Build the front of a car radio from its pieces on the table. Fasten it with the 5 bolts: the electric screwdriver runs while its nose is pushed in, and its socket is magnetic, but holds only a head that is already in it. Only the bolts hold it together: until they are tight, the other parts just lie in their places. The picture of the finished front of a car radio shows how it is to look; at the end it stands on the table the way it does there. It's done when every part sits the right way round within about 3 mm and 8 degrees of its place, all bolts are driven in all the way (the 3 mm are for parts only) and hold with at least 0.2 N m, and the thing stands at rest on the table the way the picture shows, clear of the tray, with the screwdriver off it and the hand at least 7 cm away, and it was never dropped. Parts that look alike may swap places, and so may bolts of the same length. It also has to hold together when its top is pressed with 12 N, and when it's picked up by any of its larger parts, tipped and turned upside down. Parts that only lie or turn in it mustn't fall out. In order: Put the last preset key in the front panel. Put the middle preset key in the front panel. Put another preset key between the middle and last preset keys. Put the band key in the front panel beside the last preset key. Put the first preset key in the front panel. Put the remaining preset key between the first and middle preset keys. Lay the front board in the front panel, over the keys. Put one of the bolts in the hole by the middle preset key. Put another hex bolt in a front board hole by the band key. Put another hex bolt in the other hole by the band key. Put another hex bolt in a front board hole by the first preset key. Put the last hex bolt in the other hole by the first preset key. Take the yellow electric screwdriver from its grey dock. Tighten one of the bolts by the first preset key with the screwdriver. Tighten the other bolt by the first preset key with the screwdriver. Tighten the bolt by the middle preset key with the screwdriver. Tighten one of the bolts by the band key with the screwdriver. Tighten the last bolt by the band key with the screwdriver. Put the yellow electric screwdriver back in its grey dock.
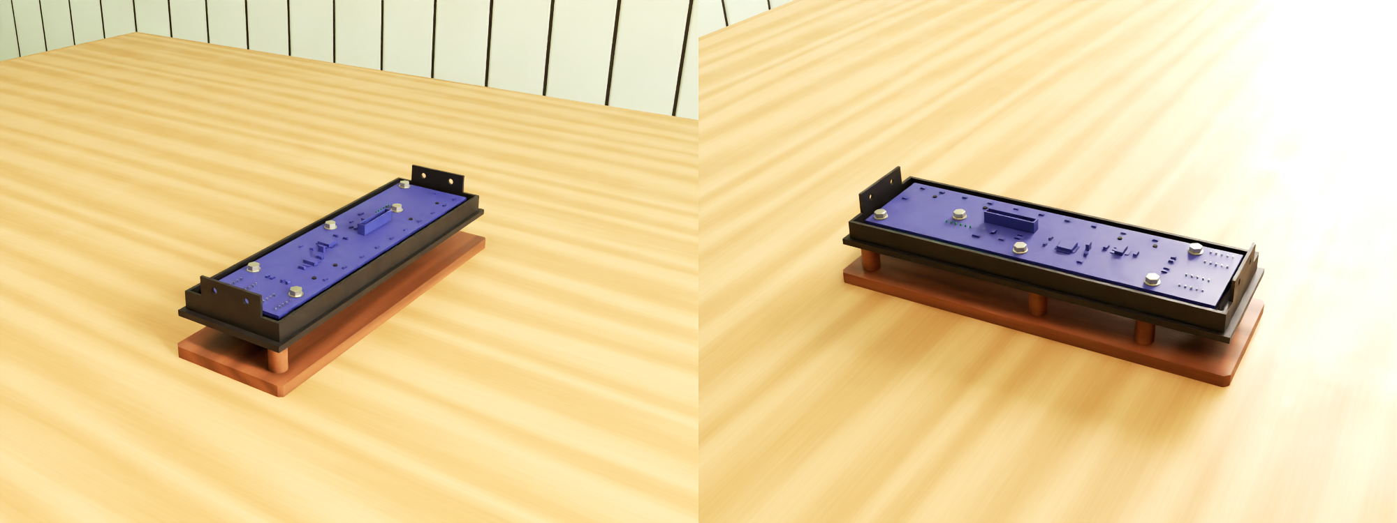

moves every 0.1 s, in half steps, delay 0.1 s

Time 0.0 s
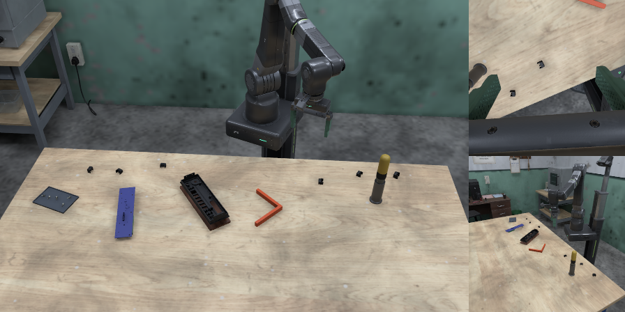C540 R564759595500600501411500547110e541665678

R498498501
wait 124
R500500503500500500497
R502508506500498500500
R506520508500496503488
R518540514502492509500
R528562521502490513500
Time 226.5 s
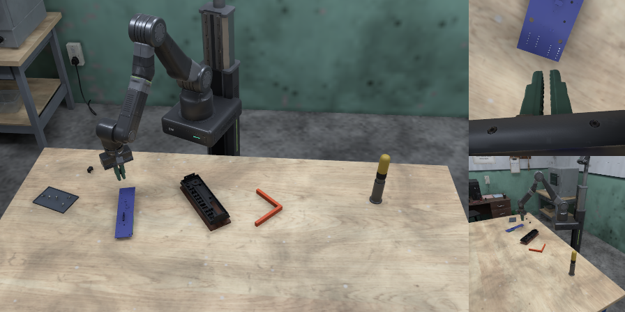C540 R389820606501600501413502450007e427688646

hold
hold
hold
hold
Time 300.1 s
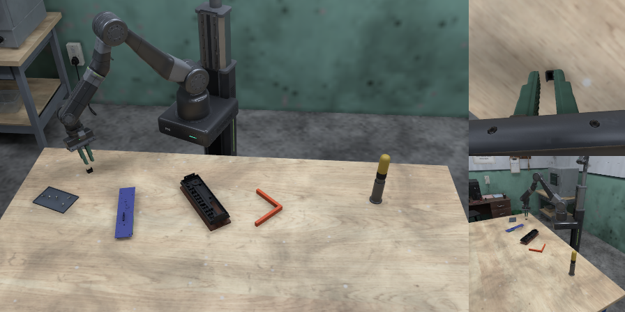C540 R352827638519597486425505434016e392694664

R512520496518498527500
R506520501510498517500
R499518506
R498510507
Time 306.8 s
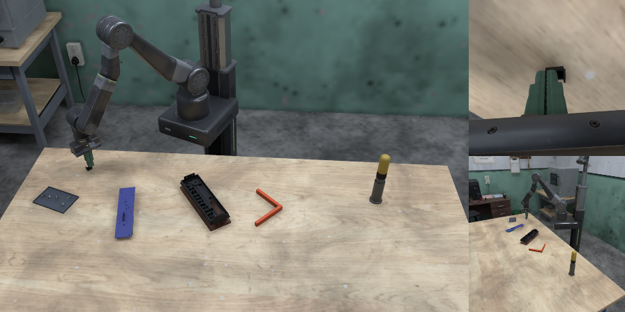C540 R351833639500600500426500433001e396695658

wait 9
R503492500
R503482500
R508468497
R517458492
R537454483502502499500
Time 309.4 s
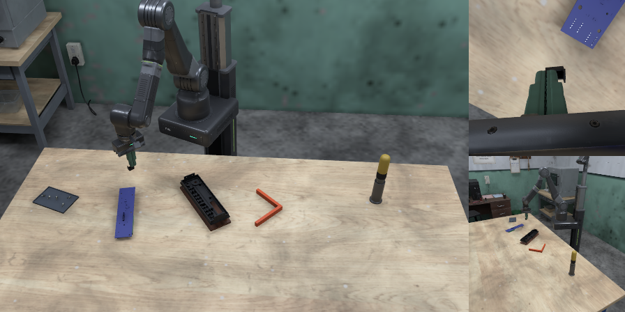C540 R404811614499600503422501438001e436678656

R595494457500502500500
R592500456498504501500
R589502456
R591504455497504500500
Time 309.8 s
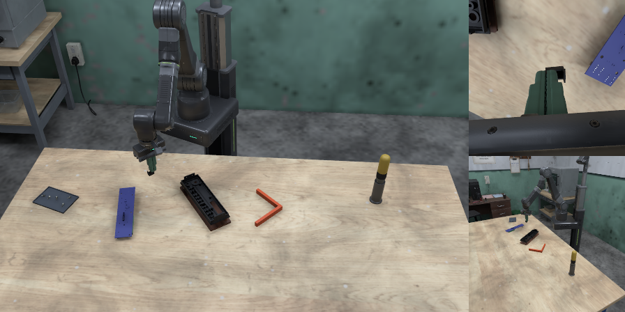C540 R424810604498600503420501439001e448678654

R592508456497506500500
R592510456497506500500
R593508453497506500500
R592510456497508500500
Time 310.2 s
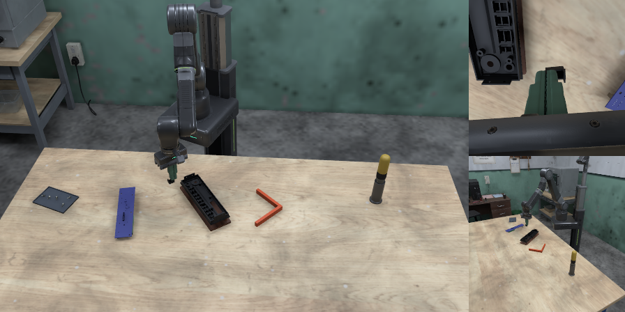C540 R444812594498600502418499442001e458680649

R591514457497510500500
R584518462497508500500
R570522470498506497500
R548528481498506497500
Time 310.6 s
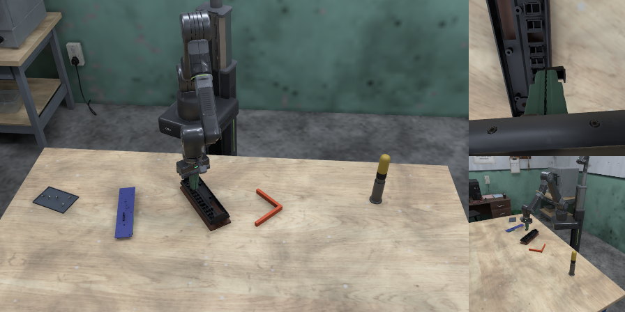C540 R464815585497600500415498448001e469685644

R524534492
R509530498
R502520503
R498510504
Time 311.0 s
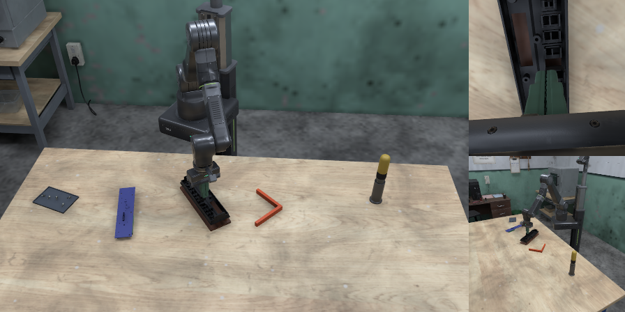C540 R471822582498600500413498450001e473690639

hold
hold
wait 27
R500500503
R500504503
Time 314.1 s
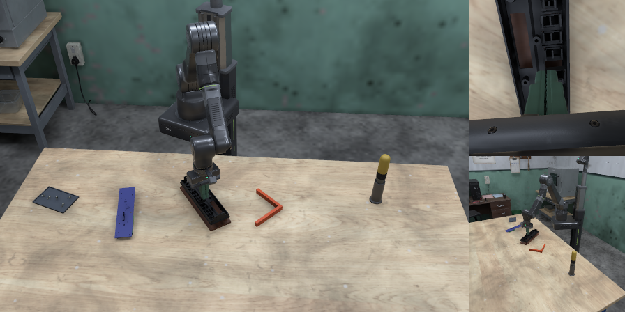C540 R471824582498600500413498450001e473691638

R500506503
R500506500
R500506500
R500506503
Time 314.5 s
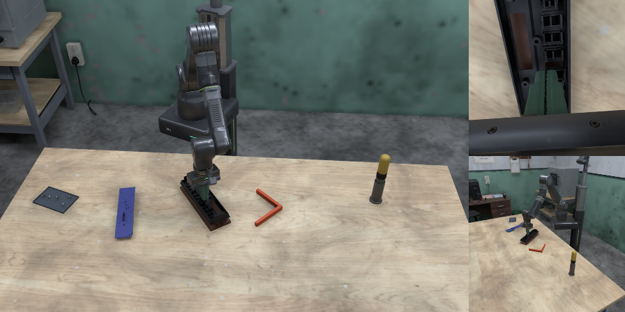C540 R471825582498600500413498450001e474692637

R500506503
R500506500497500500500
R500506500
R500506503
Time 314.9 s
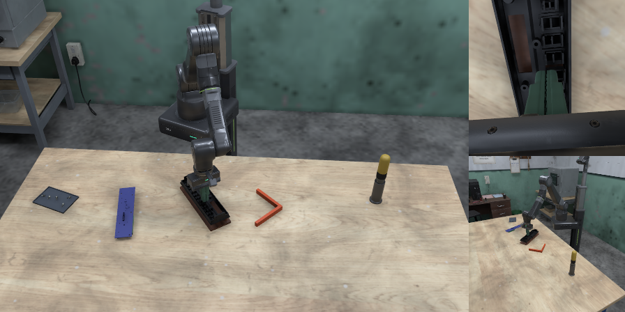C540 R471827581498600499413498450001e474693636

R500504503
R498504501
R498506501
R500506503
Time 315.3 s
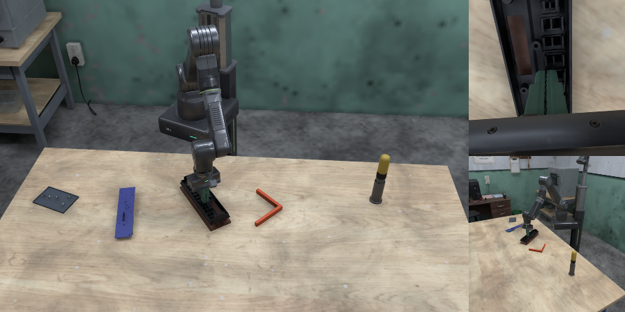C540 R471828582498600499413498450001e474694635

R500506503
R500506503
R500504503
hold
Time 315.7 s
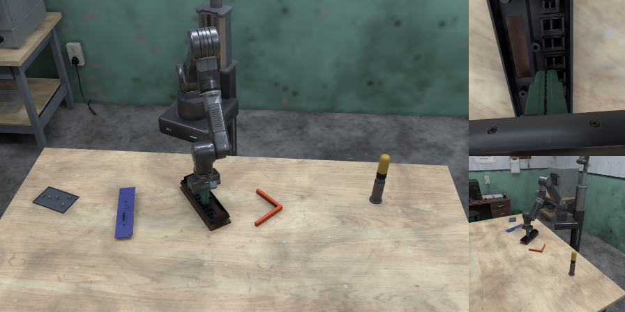C540 R471830582498600499413498450001e475695634

hold
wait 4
R498496501500500500515
R498496501500500500508
hold
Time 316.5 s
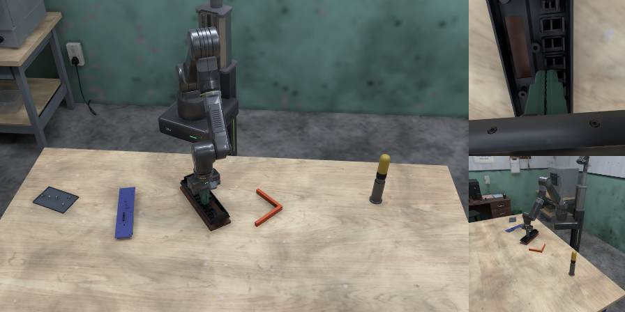C540 R471830582498600499413498450001e475695634

R500498503
hold
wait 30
R500490503
R498482501
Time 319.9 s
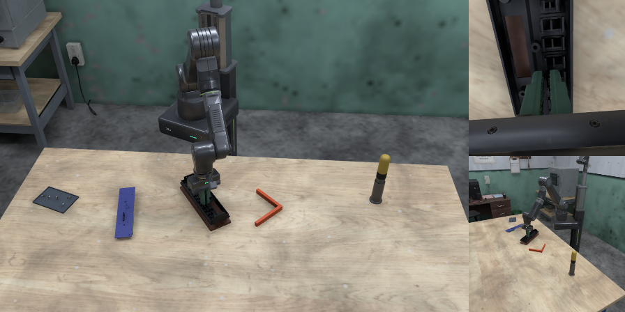C540 R471830582498600499413498450007e475695634

R497468502
R493456500500498500504
R478452497503490500500
R460456493503482500509
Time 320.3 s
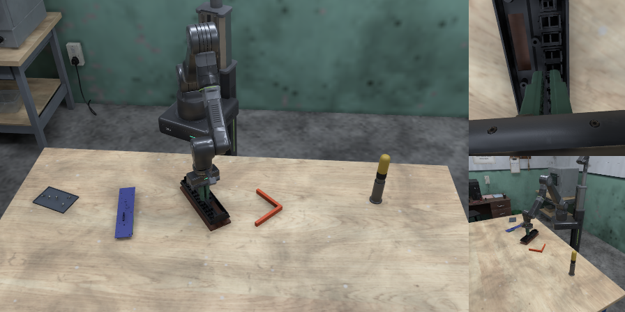C540 R470824582498600499414498450007e473691638

R437464489503474500500
R420472487503468500505
R409480485504466499500
R408484484504464499505
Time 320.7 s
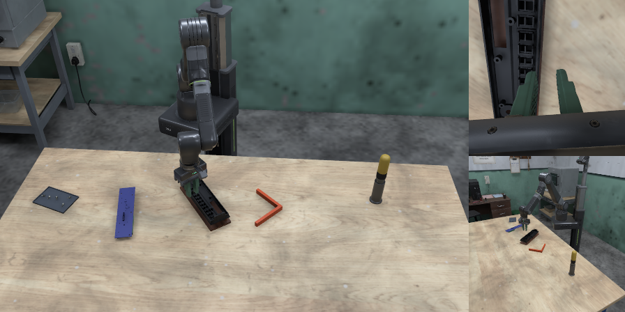C540 R458816579499600501425499434021e465688640

R410488483504464499500
R412490486504464499505
R412492486505464496500
R414494485505464496505
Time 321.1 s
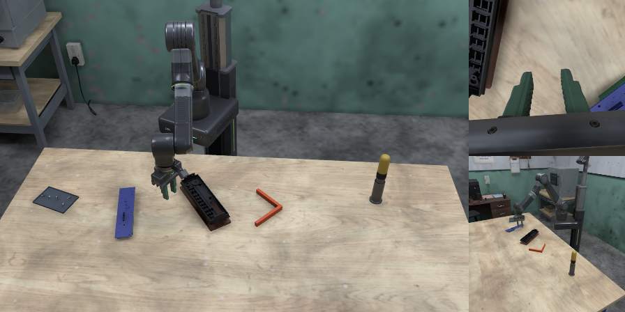C540 R438814575499600504445503417031e454690637

R415498483503464498500
R418498484502464496505
R418500484502464496500
R419504485502464496505
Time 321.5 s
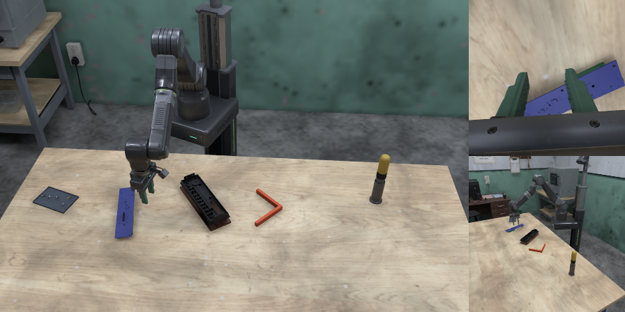C540 R420813571502600507470507405041e444694633

R421508484502464493500
R425512486501466494503
R437522489500472497500
R454526495500478497500
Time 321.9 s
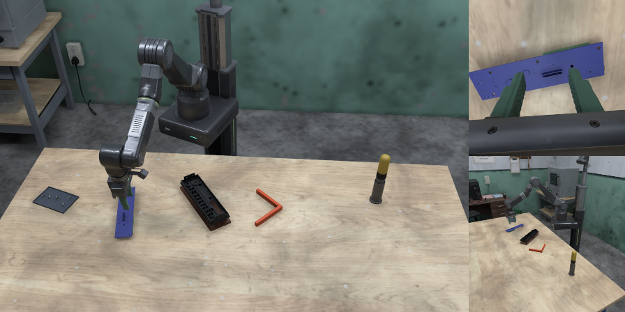C540 R402815567504600509497509400049e434701628

R474526499500488497500
R492522503500496500500
R500512503
hold
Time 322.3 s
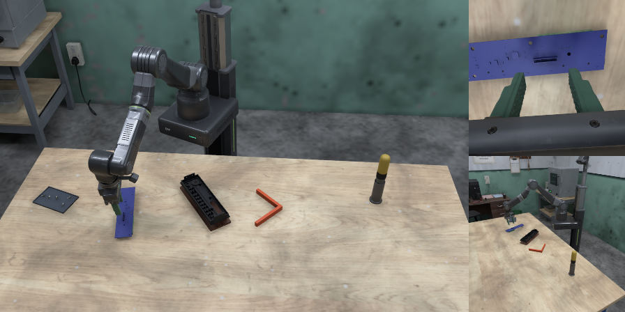C540 R396821566505599510508510401049e429706625

hold
R501498502
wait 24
R500500503
R502504503
R502508503
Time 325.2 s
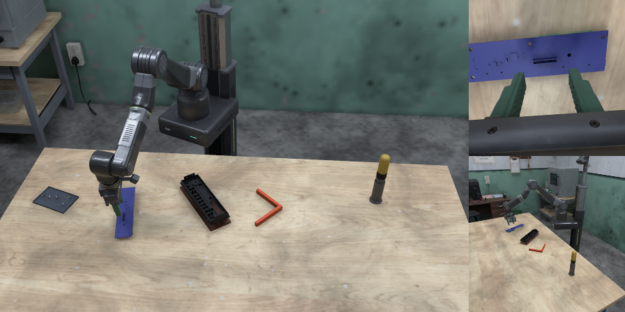C540 R396821566504599510508510401049e429707625

R501514504
R501518504
R502522506
R502526506
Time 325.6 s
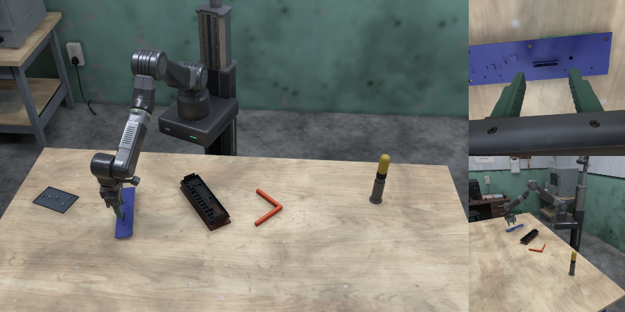C540 R396824567504599510507510401049e429708624

R502528506498498501500
R501526504
R502522506
R501520504
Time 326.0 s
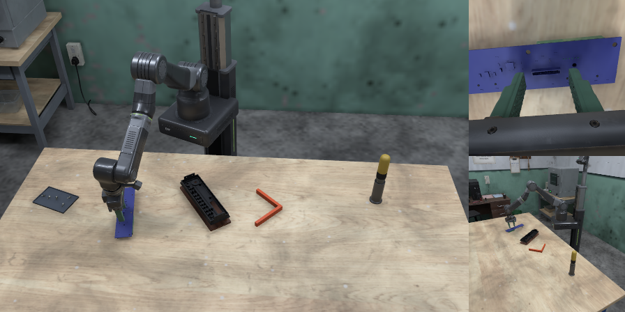C540 R397831567504599510508509401049e429711622

R501516504
R501510504
hold
hold
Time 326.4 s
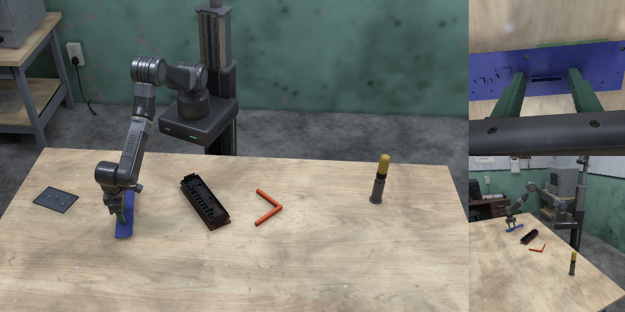C540 R397834568504599510508509401049e429712621

R501498502500500500460
R501498502500500500460
R498498501500500500460
R498498501
R501500502500500500460
R501500502500500500490
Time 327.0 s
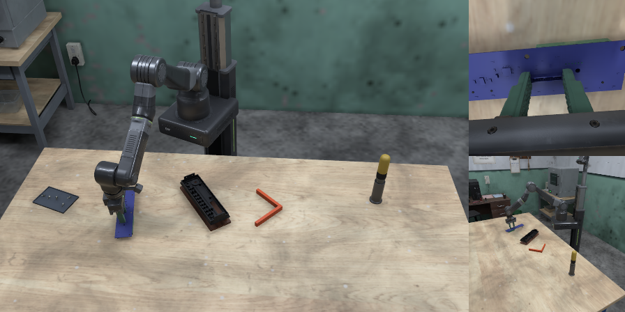C540 R397834568504599510508509401035e429712621

R501500502500500500490
R501500502500500500490
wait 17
R501498502
R501494502
R501486502
R498472501
R502462503
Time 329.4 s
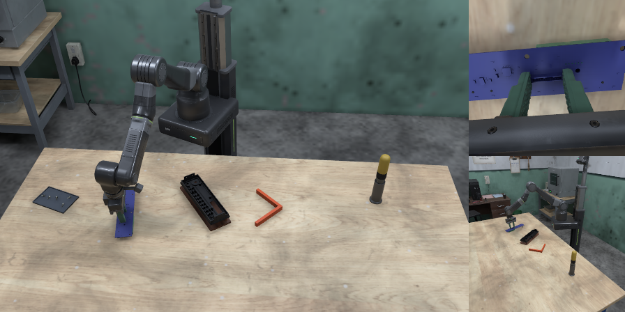C540 R397833568504599510508509401035e429712622

R511458504500498500500
R524456505500496500500
R543456508498494501500
R561456512498492501500
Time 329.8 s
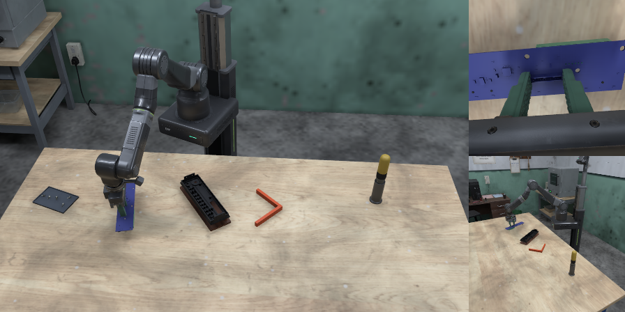C540 R399825568503599510510509401035e431706625

R578458517498490501500
R589462519497486500500
R594468519497484500500
R596472518497486500500
